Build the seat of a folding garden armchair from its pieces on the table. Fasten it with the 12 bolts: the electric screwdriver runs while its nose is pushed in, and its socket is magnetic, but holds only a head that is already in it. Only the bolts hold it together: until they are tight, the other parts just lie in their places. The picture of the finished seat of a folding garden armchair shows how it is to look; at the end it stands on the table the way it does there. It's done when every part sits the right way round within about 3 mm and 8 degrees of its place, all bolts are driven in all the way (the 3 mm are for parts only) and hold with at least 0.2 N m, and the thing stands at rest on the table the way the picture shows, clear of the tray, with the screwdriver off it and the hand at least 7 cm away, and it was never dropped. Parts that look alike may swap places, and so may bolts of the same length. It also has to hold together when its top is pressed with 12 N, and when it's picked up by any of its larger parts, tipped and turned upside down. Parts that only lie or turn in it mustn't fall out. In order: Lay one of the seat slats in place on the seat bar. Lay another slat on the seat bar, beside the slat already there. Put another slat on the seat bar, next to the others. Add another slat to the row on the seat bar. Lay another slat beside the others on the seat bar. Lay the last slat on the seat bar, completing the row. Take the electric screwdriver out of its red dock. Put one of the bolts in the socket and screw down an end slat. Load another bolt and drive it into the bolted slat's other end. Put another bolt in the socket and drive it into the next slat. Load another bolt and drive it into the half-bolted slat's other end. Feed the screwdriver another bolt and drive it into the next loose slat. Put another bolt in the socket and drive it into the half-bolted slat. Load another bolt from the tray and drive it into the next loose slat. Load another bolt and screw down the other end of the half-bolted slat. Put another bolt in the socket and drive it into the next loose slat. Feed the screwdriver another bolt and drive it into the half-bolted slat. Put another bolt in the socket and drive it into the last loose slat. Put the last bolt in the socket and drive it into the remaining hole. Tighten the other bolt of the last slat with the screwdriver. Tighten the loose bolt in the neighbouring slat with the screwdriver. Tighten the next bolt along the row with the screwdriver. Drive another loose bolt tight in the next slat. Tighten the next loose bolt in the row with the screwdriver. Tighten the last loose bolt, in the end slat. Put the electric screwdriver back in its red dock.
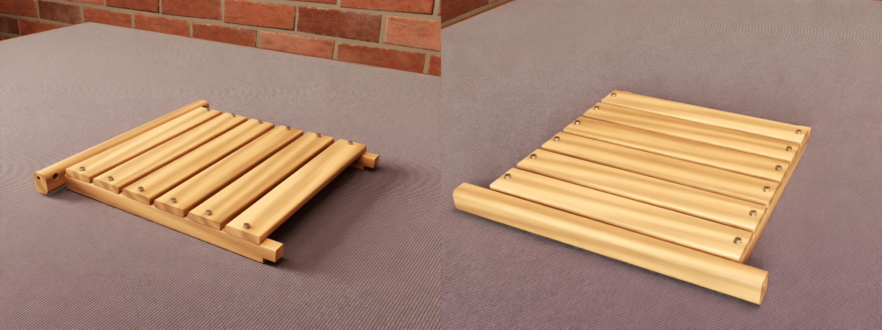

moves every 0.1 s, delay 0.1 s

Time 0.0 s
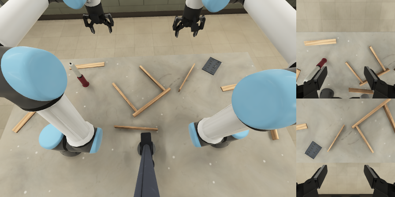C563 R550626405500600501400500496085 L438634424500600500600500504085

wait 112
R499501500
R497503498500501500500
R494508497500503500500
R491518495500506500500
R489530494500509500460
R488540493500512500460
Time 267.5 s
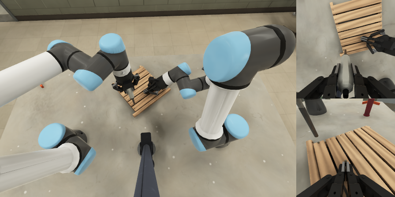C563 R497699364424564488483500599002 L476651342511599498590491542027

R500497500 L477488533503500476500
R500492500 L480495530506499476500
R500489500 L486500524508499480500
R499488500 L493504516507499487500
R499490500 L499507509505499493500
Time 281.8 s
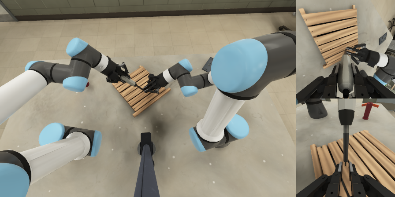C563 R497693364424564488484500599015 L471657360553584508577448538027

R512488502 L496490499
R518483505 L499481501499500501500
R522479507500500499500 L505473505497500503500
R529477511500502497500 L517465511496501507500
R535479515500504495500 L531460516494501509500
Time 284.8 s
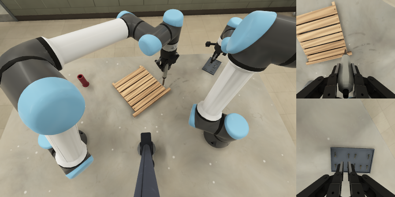C563 R618694422498600500558501582010 L525655376501600499591499541027

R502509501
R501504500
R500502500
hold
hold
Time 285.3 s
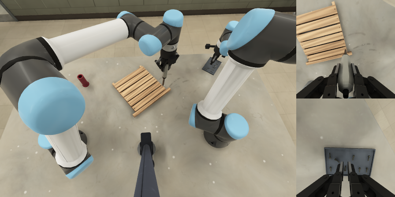C563 R620700424500600501558500581010 L525656376501600499591499541027

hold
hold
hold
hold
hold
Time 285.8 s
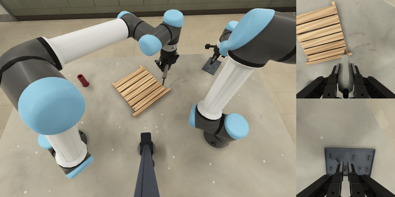C563 R620700424500600501558500581010 L525656376501600499591499541027

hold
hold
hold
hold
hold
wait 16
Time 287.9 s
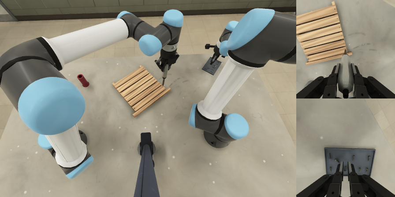C563 R620700424500600501558500581010 L525656376501600499591499541027

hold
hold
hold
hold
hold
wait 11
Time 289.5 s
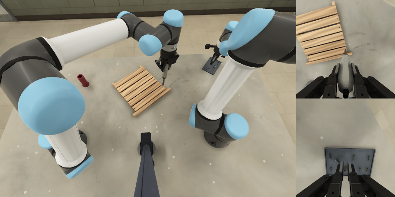C563 R620700424500600501558500581010 L525656376501600499591499541027

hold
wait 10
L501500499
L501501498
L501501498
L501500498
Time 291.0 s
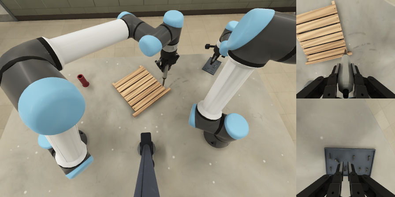C563 R620700424500600501558500581010 L526656375501600499591499541027

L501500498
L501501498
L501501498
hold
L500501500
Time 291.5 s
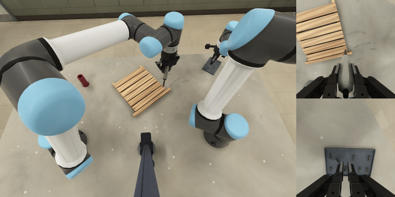C563 R620700424500600501558500581010 L526657374501600499591499541027

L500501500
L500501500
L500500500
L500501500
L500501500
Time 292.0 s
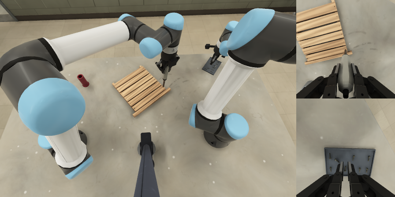C563 R620700424500600501558500581010 L526658374501600499591499541027

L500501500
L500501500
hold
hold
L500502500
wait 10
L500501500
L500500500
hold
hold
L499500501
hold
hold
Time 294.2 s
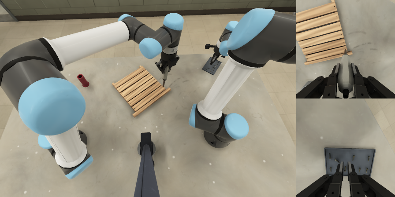C563 R620700424500600501558500581010 L526658374501600499591499541027

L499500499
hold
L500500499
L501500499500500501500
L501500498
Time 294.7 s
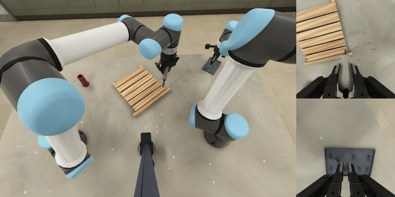C563 R620700424500600501558500581010 L526659374501600500591499541027

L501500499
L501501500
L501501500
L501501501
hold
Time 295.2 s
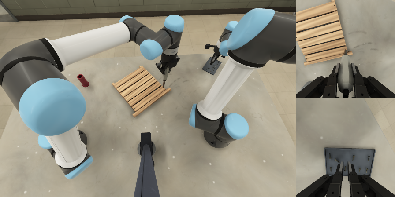C563 R620700424500600501558500581010 L526659374500600500591500541027

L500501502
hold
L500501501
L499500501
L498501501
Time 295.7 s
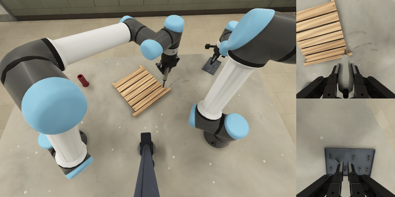C563 R620700424500600501558500581010 L527660374500600499591500541027

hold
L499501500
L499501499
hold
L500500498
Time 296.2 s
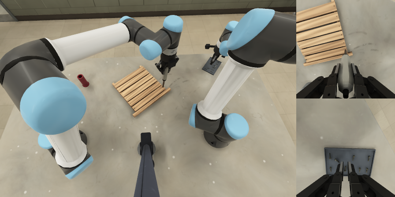C563 R620700424500600501558500581010 L526660374501600500591500541027

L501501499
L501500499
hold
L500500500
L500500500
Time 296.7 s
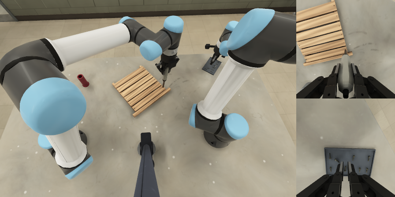C563 R620700424500600501558500581010 L526660374501600500591500541027

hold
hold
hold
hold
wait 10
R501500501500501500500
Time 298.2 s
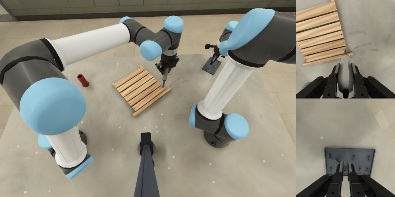C563 R620700424500600501558500581010 L526660374501600500591499541027

R502500502500502500500
R503500504500504500500
R504500506500505500500
R505500507500506500500
R505499507500507500500
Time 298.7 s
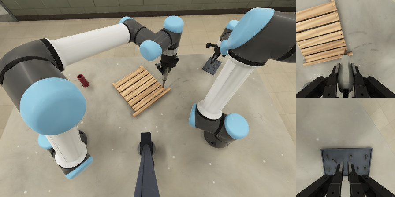C563 R621700426500600501563500577010 L526660374501600500591499541027

R505499506500506500500
R504499505500504500500
R502500503500503500500
hold
hold
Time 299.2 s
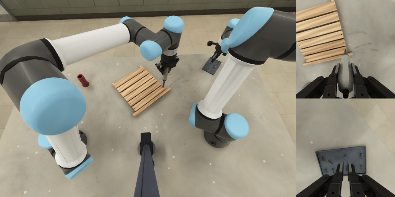C563 R623700428500600500570500572010 L526660374501600500591499541027

hold
hold
hold
hold
hold
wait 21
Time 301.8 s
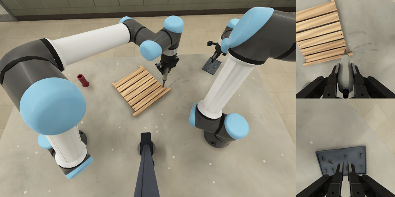C563 R623700428500600500570500572010 L526660374501600500591499541027

hold
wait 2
R500501500
R500505500
R500509500500499500500
R500511499
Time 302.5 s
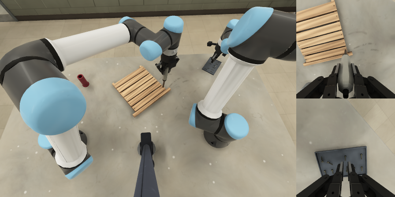C563 R623701428500600500570500572010 L526660374501600500591499541027

R499509499
R500506500
R500503501
R500503500
R500502500
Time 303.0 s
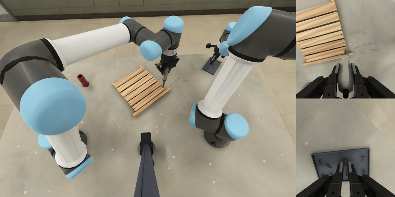C563 R623705428500600500569500572010 L526660374501600500591499541027

R500502500
R500502500
R500502500
hold
R500501500500500500503
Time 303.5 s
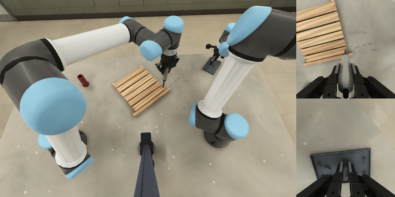C563 R623706428500600500569500572010 L526660374501600500591499541027

R500500500500500500503
R500500500500500500495
hold
hold
hold
